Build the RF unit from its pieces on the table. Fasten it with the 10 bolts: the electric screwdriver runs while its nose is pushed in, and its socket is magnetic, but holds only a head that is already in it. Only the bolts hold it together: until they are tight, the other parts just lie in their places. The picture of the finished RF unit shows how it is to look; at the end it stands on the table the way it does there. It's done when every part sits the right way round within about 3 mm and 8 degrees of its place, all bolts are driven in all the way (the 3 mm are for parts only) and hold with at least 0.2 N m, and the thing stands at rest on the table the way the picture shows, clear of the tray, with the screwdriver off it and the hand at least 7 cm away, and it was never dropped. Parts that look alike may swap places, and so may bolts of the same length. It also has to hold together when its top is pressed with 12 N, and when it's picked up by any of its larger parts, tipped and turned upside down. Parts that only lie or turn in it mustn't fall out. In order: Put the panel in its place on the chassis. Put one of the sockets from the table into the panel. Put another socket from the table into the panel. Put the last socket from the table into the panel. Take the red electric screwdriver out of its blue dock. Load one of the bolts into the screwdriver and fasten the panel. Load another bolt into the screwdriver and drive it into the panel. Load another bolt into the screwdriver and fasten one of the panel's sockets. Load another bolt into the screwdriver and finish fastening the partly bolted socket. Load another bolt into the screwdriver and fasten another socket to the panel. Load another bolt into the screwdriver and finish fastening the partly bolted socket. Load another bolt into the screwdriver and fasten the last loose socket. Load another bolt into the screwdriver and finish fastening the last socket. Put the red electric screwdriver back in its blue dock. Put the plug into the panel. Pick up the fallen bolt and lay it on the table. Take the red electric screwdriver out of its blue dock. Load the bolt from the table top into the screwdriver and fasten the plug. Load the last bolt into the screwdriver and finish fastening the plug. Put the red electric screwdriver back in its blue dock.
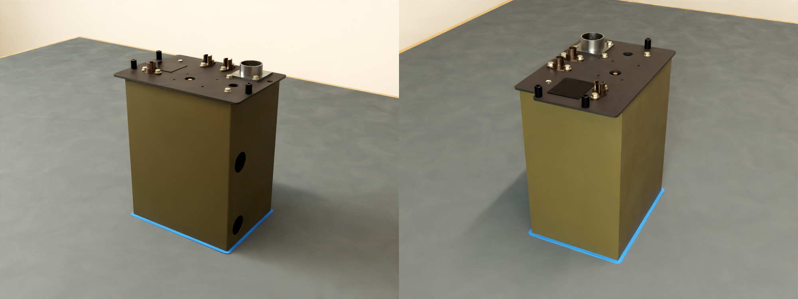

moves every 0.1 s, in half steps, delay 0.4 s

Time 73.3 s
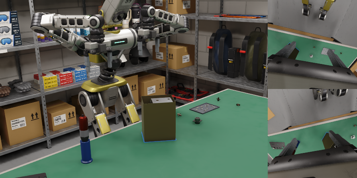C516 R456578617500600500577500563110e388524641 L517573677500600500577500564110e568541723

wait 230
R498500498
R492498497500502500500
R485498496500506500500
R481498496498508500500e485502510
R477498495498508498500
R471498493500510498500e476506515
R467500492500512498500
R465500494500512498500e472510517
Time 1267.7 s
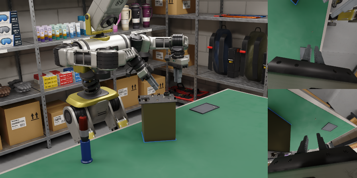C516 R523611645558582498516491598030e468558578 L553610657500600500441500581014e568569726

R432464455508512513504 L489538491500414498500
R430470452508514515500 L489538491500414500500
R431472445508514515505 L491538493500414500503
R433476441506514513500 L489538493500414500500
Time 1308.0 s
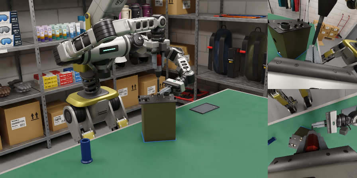C516 R525582630500600500581500558033e467531587 L525617630421524443441500581002e560588732

hold
R496500502
R496500500
R498500498
R502500496
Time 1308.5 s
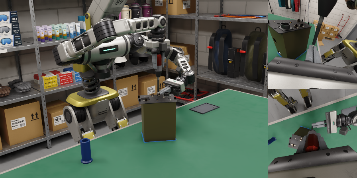C516 R525582630500600500581501558033e468531587 L525617630421523443441500581002e560588732

hold
R502500498
R502500502
hold
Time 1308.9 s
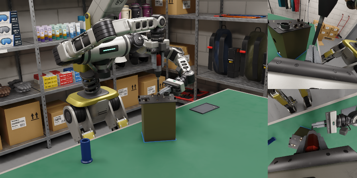C516 R525582630500600500581500558033e467531587 L525617630421524443441500581002e560588732

R500500502
R498500502
R496500500
hold
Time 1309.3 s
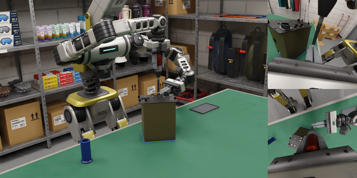C516 R525582630500600500581500558033e467531587 L525617630421524443441500581002e560588732

R500502498
hold
hold
hold
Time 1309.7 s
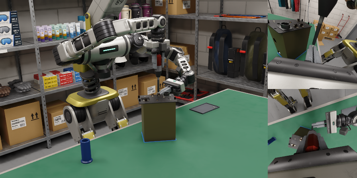C516 R525582630500600500581500558033e467531587 L525617630421524443441500581002e560588732

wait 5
R500500500500490500500
R502500500500468500500
R502500500500448500500
R500502502500440500500
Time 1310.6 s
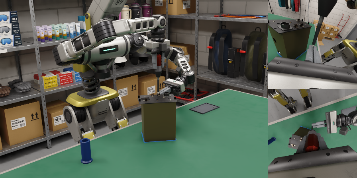C516 R525582630500600500581500558033e467531587 L525617630421524443441500581002e560588732

R500502502498438500500
R498502502498438500500
R498502502500438500500
R498500500500438500500
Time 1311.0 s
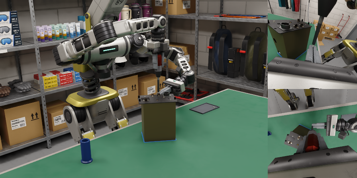C516 R525582630500600500571500570033e468532587 L525617630421524443441500581001e560588732

R498500500500438500500
R500502500500440500500
R500502500500448500500e502504500
R500502500500472500500
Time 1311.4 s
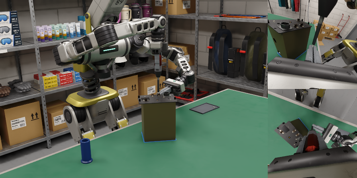C516 R525582631500600499526501596033e469535586 L525617630421524443441500581002e560588732

hold
hold
hold
hold
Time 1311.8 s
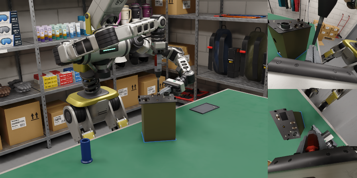C516 R525582631500600500487500599033e469537586 L525617630421524443441500581001e560588732

hold
hold
R500500500498510500500
R502502500500534500500
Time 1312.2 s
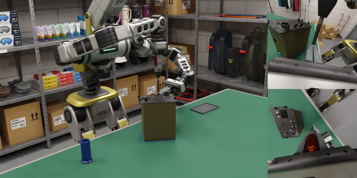C516 R525582631500600500480500598033e469537586 L525617630421524443441500581001e560588732

R502502500500554500500
R500500500500562500500
R500500500500562500500
R498500500500562500500
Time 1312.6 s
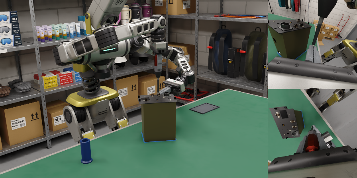C516 R525582631500600500481500598033e469537586 L525617630421524443441500581001e560588732

R498500500500562500500
R500498498500562500500 L500498500
R500498498500560500500
R500500498500560500500e494482505
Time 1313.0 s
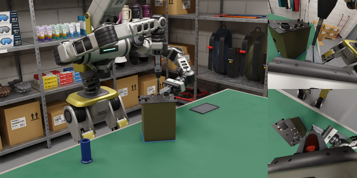C516 R525583631500600500520500598033e469535586 L525617630421523443441500581001e560588732

R500500500500550500500
R500498500500526500500
R500500500
R500500500500500500500
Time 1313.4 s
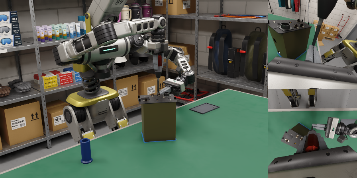C516 R525582630500600500566500575033e468533586 L525617630421523443441500581002e560588732

hold
hold
hold
hold
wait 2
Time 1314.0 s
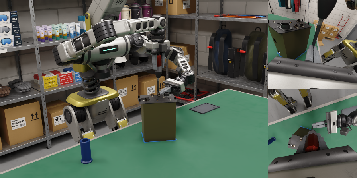C516 R525583630500600500581500558033e468531587 L525617630421523443441500581001e560588732

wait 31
L500500500500500498514
L500500500500500498512
hold
hold
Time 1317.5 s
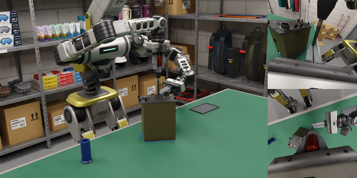C516 R525583630500600500581500559033e468531587 L525617630421523443441500581001e560588732

hold
hold
hold
hold
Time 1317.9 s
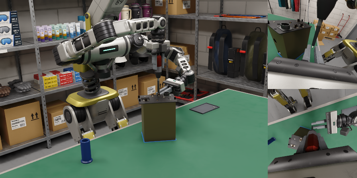C516 R525583630500600500581500559033e468531587 L525617630421524443441500581013e560587732

R498494498 L502500502
R498490498 L509498505
R500482498 L515496510504500502500
R502474496 L524498517513498505500
R503464490 L533500522521492508500
R509456477 L541506525536488512500
